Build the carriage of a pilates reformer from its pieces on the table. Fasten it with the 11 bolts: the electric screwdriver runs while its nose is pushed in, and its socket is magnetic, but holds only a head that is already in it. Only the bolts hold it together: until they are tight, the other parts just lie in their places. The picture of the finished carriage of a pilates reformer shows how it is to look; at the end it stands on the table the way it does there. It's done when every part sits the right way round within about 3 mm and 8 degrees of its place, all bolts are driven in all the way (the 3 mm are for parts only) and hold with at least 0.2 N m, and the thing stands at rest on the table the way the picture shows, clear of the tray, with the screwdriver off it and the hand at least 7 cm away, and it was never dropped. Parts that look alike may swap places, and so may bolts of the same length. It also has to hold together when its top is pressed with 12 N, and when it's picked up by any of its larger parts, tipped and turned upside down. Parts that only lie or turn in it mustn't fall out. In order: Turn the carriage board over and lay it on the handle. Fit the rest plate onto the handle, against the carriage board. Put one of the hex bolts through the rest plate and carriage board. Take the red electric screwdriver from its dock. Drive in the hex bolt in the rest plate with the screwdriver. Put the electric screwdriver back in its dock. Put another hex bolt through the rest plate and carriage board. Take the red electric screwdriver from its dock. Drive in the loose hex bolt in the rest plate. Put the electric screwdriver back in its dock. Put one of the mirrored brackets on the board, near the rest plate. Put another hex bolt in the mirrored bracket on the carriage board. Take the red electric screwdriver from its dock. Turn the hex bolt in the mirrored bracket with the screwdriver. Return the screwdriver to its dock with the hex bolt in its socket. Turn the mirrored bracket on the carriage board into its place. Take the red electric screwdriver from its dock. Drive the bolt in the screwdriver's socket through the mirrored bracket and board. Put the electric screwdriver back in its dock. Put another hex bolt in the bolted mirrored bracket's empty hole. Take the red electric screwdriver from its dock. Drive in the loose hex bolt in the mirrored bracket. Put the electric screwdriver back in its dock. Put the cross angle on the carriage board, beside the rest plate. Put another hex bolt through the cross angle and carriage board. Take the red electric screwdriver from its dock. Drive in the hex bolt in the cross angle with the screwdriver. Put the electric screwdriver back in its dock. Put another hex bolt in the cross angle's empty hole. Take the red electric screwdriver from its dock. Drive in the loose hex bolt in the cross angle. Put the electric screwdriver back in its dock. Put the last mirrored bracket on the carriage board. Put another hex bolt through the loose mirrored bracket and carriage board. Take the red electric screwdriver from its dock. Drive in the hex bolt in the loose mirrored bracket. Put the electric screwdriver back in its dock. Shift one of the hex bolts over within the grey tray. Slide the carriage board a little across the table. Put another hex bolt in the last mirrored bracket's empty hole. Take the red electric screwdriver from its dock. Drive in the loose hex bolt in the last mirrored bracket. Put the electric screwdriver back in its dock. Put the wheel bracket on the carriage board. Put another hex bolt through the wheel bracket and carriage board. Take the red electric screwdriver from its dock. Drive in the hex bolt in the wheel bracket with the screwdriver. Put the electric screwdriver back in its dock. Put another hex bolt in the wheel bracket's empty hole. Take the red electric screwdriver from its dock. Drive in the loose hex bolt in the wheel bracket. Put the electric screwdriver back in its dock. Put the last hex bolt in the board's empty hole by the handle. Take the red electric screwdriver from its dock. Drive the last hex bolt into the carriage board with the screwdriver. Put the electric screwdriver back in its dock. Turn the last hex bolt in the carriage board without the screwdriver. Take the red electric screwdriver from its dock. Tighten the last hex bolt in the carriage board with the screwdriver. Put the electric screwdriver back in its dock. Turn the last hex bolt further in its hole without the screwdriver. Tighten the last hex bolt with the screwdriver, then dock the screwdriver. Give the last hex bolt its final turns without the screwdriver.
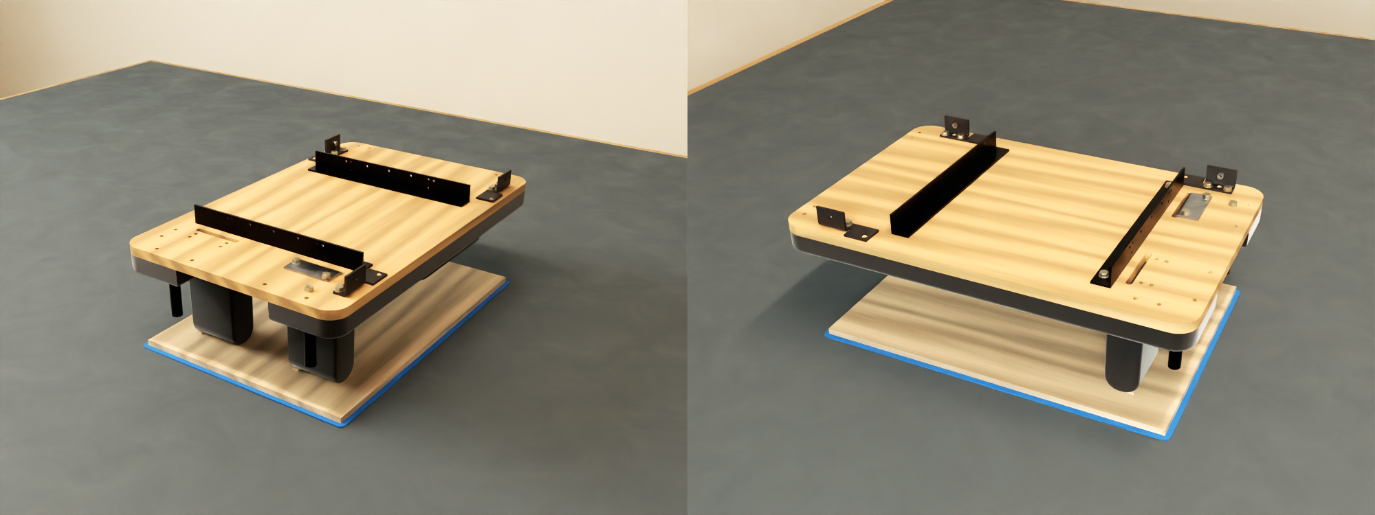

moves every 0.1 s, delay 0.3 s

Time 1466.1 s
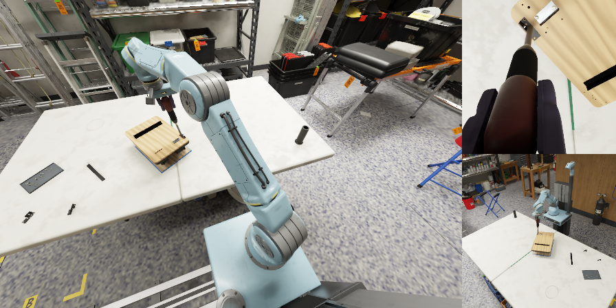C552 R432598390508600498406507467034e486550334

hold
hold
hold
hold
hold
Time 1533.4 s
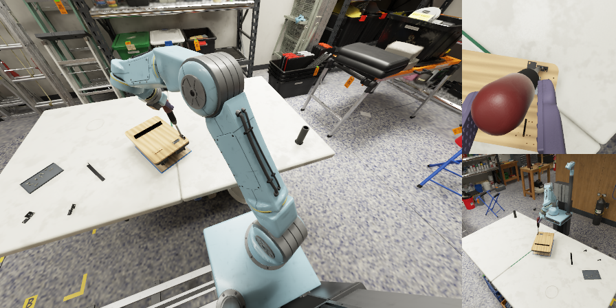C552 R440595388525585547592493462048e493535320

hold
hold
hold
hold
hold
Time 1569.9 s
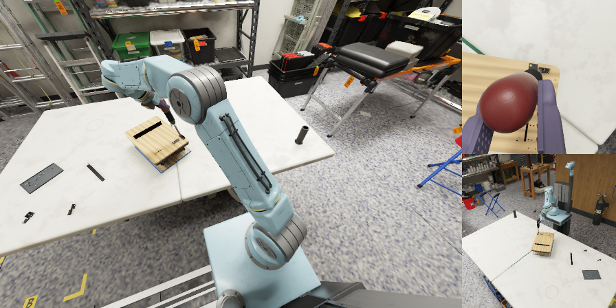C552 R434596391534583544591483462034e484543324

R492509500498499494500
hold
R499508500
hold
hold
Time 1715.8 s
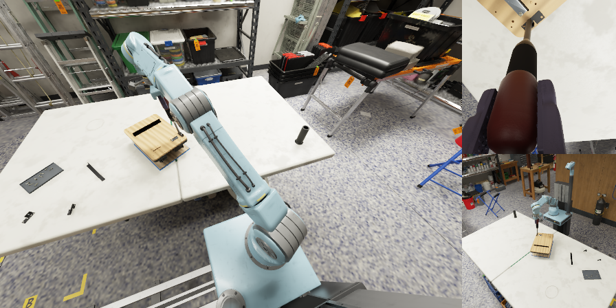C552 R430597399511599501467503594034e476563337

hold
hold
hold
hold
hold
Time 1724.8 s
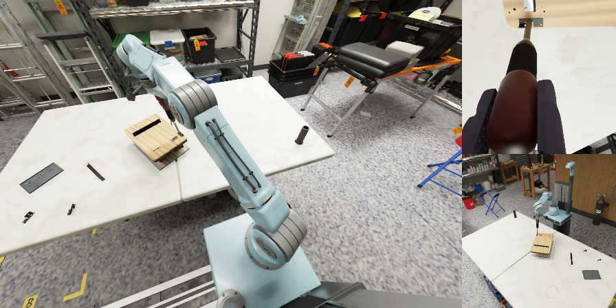C552 R429597395509599506415504552034e479554332

R499500496499487501500
R500500495499482501500
R501500495499480501500
R501500495499481500500
R501500495499481500500
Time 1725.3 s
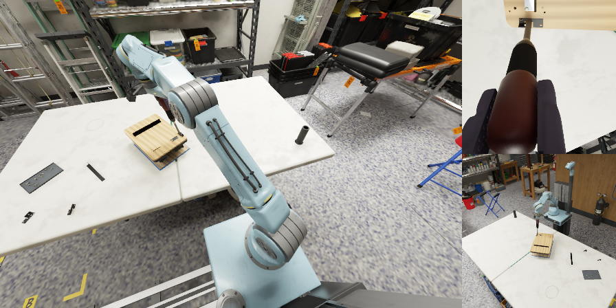C552 R429597395509599507410505544034e479553332

R501500495499480500500
R502500495499480500500
R503500496499480500500
R503500496499481500500
R504499496499481500500
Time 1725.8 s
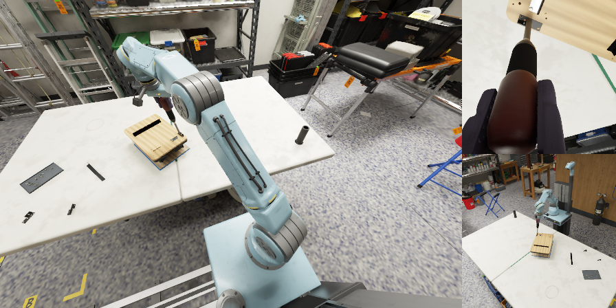C552 R429597392506599510400505508034e483548329

R503499496499480499500
R504499496499480499500
R504499497499481499500
R505499497499481499500
R505499497499480499500
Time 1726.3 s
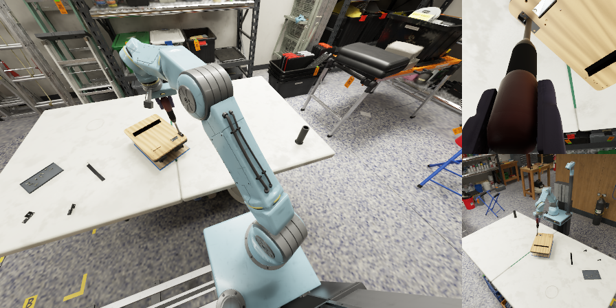C552 R431597390502599511405505470034e488543328

R505499497500481499500
R504499498500481499500
R505500499500481499500
R506500499500481499500
R506500499500481499500
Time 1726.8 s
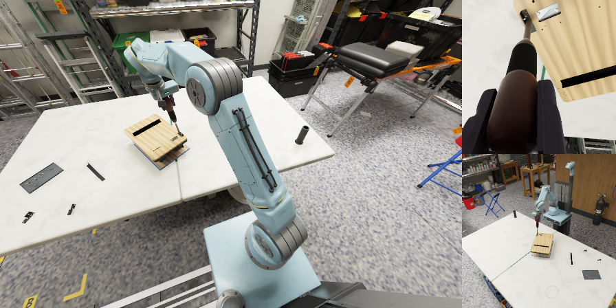C552 R433597389498599511423505437034e493540328

R505500499500481498500
R504500499500481498500
R505501500500481498500
R506500500500480499500
R506500501500480499500
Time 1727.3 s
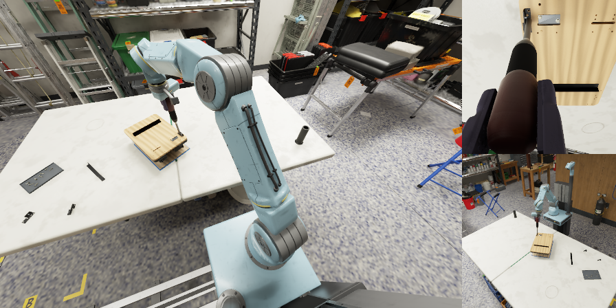C552 R436597388494599509451505413034e498538329

R506500501500481499500
R505500501500481498500
R506500502500480498500e508502507
R506500502501481498500
R506500503500481499500
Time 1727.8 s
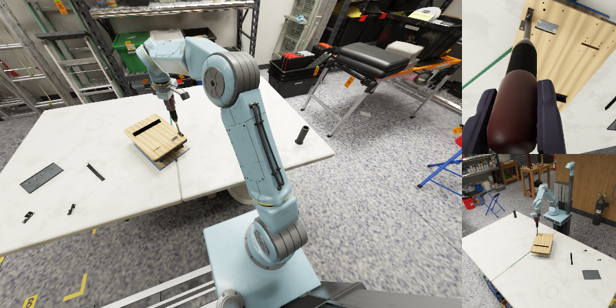C552 R438597389491599507487506401034e502538330

R506500503501481498500
R505501503501481498500
R505501503501481498500
R504501504501481499500
R504501505501481499500
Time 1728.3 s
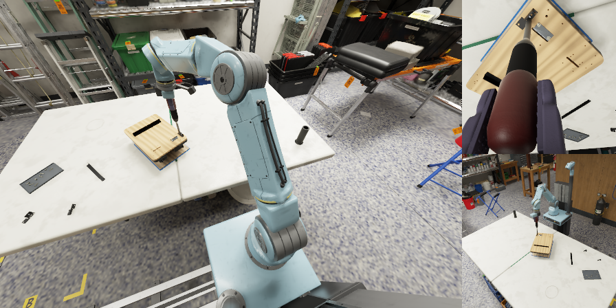C552 R441597390489599504525506403034e506539334

R504501505500480499500
R503501505501481499500
R502501504501486499500
hold
hold
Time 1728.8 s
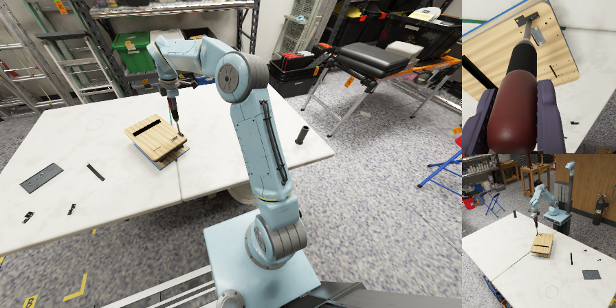C552 R443597392489599500559507419034e508541337

hold
hold
hold
hold
hold
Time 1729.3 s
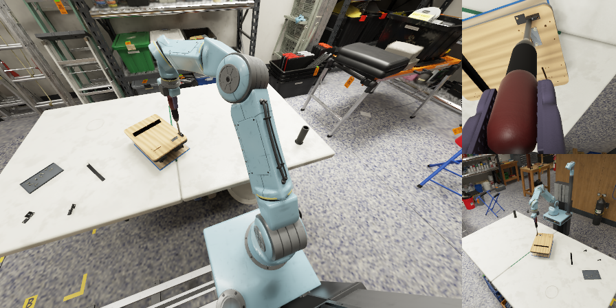C552 R443597393489599499568507427034e509542339

hold
hold
hold
hold
hold
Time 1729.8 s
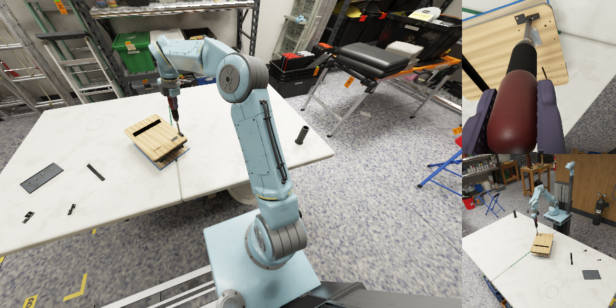C552 R443597393489599499568507427034e509542339

hold
hold
hold
hold
hold
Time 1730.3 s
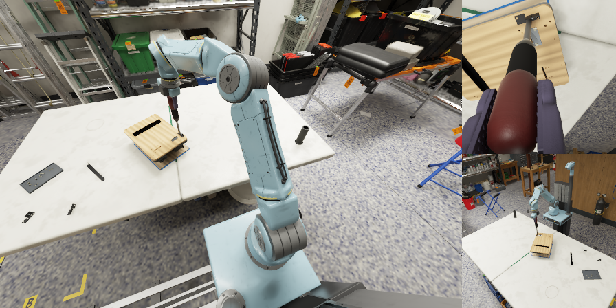C552 R443597393489599499568507427034e509542339

hold
hold
hold
hold
hold
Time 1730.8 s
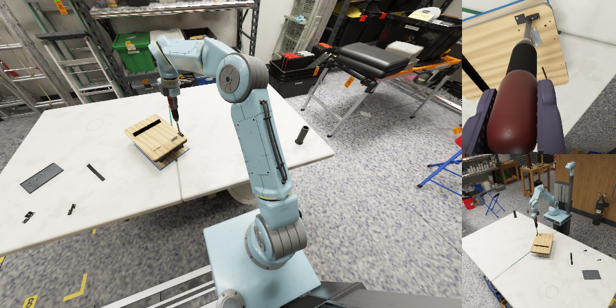C552 R443597393489599499568507427034e509542339

hold
hold
hold
hold
hold
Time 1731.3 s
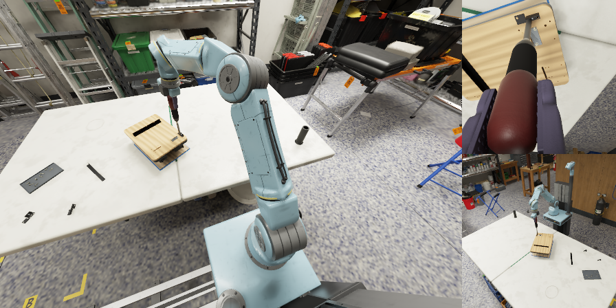C552 R443597393489599499568507427034e509542339

hold
hold
hold
hold
hold
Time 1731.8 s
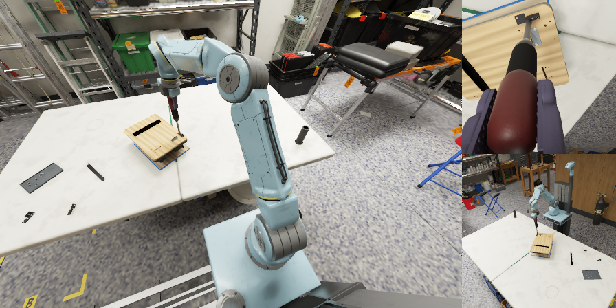C552 R443597393489599498568507427034e509542339

hold
hold
hold
hold
hold
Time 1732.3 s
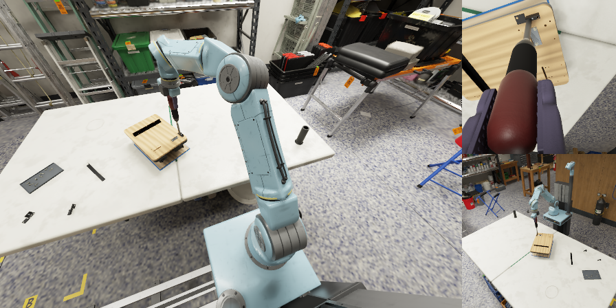C552 R443597393489599499568507427034e509542339

hold
hold
hold
hold
hold
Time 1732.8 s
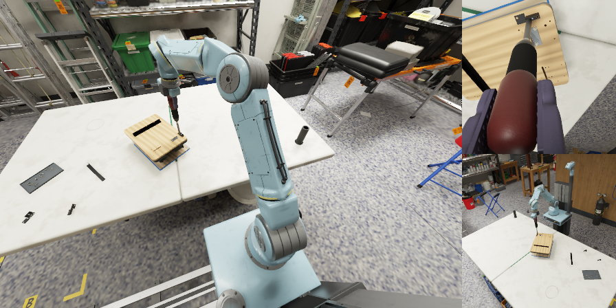C552 R443597393489599498568507427034e509542339

hold
hold
hold
hold
hold
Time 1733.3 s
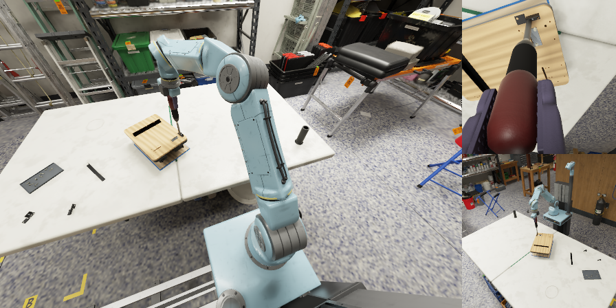C552 R443597393489599499568507427034e509542339

hold
hold
hold
hold
hold
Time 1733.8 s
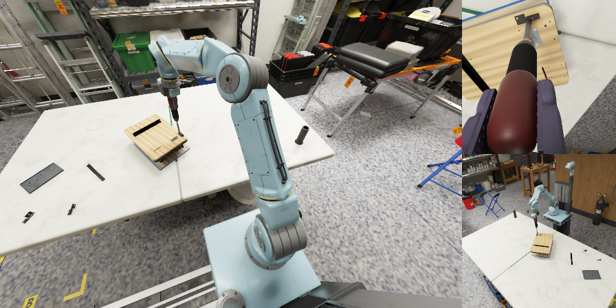C552 R443597393489599499568507427034e509542339

hold
hold
R499500499500511499500
R497500498498531498500
R495499497497545498500
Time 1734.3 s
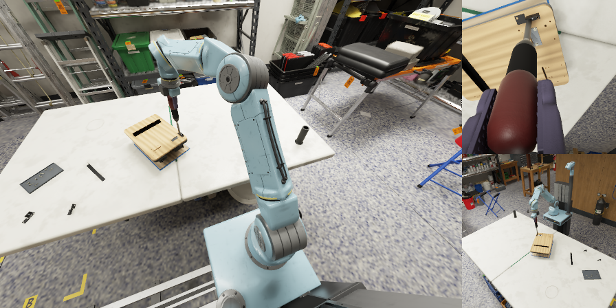C552 R443597393489599499568507427034e509542339

R494499498496549498500
R494499499496549498500
R494499500496549498500
R494499501495550498500
R494499503495550498500
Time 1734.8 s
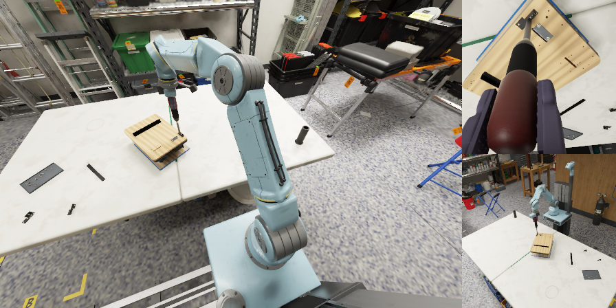C552 R441597392488599500515502401034e505540336

R494499503495549498500
R496500504495550499500
R497500505494550499500
R498500506494549499500
R498500504495537499500
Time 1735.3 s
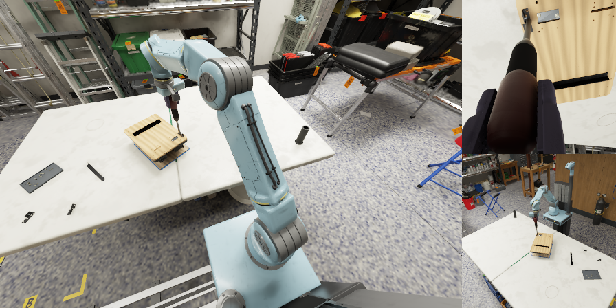C552 R437596393489599502429494429034e498541333

R500500501497518500500
R500500500498504500500
R500500499
R500500499498500500500
hold
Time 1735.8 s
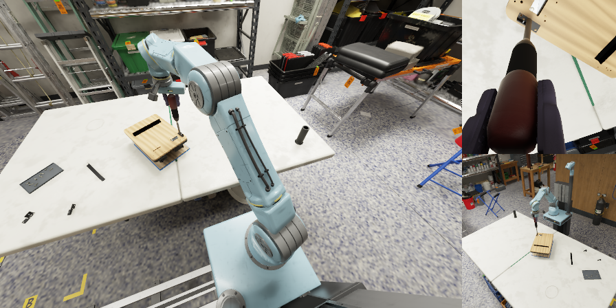C552 R436596395491600503401491495034e493543332

hold
hold
R500500500498504500500
R500500502496523500500
R500501504494541500500
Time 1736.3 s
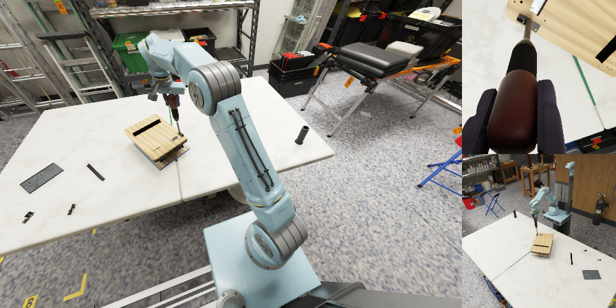C552 R436596395491600502401491495034e493543332

R501501505494547500500e494507504
R502501506494549501500
R505501506493549502500
R505501505494549502500
R505500503494550501500
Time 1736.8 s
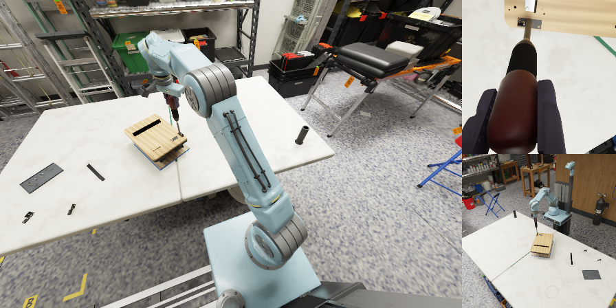C552 R436596397492600502411492545034e490545332

R505500501495549501500
R506501500495549502500
R507501500495550502500
R506501499495549502500
R505501498496545501500
